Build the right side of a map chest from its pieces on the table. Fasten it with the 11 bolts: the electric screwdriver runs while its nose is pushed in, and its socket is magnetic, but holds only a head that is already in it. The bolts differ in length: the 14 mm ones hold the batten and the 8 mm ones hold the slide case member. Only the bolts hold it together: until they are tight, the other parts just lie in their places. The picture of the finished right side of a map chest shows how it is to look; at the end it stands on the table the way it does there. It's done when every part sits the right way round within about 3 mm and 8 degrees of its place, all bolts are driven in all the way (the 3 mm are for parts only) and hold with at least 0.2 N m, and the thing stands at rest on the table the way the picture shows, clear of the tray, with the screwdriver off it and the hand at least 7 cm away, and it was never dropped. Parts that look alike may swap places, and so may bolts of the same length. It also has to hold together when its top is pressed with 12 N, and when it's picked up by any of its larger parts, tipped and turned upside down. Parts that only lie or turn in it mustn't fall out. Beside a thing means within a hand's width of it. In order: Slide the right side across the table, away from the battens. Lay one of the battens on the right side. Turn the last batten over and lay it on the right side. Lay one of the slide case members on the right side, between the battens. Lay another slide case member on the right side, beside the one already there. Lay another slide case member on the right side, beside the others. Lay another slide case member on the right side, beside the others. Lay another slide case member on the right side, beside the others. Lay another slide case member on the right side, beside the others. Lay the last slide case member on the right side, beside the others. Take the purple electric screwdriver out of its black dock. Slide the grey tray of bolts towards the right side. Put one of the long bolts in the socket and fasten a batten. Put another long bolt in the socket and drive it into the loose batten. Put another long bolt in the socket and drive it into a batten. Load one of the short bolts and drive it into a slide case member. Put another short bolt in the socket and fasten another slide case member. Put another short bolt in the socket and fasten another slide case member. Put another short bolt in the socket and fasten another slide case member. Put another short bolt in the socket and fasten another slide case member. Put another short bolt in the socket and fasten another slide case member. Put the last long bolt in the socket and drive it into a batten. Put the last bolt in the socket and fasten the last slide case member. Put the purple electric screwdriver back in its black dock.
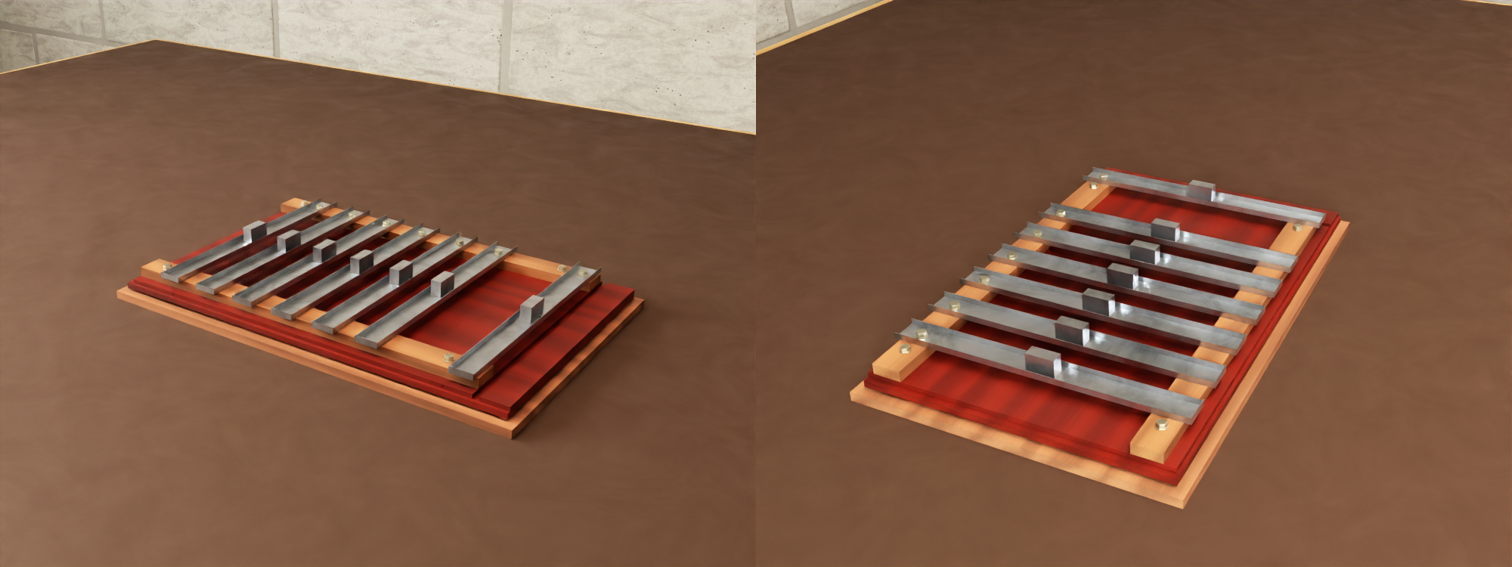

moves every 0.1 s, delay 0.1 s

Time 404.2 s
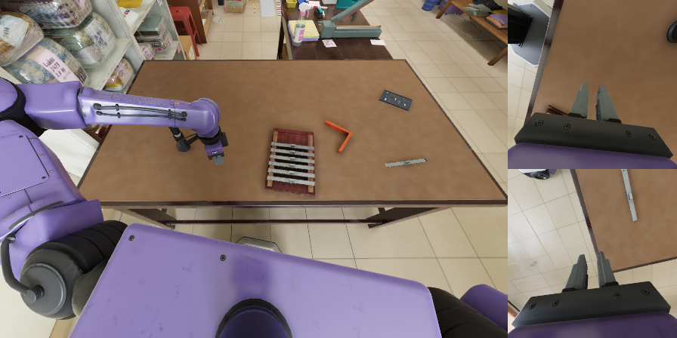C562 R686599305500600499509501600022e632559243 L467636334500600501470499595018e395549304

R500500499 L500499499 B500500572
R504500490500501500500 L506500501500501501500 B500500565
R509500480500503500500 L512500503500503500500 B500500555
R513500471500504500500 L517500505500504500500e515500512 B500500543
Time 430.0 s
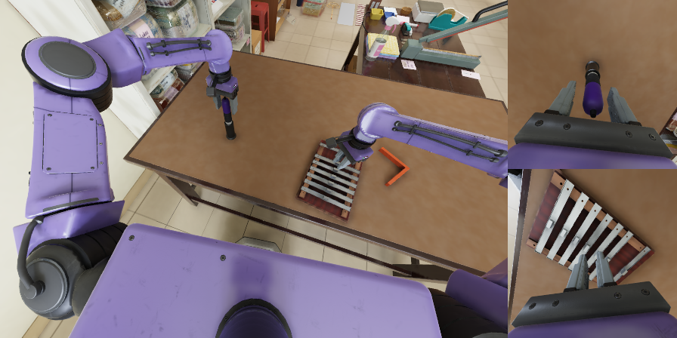C562 R577635330500600500469500595019e623555264 L474621384499600500409499542059e426544318

L500511500
L500507501
hold
hold
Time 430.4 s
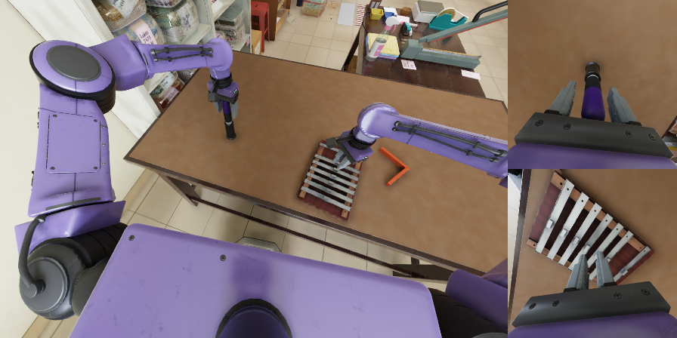C562 R577635330500600500469500595019e623555264 L474625384499600500409499542059e427546319

L500500500500500500460
L500500500500500500460
L500500500500500500460
L500500499500500500490
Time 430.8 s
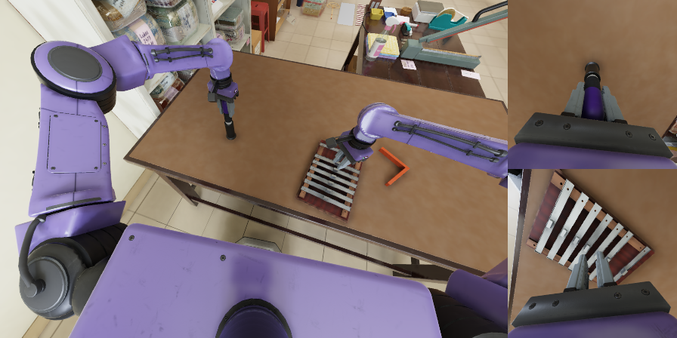C562 R577635330500600500469500595019e623555264 L474625384499600500409499542031e427546319

L500500499500500500490
L500500499500500500490
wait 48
R501500499500498500531 L500499500
R505500497500495499500 L500497500
R512500494500490499500e507506491 L500493500
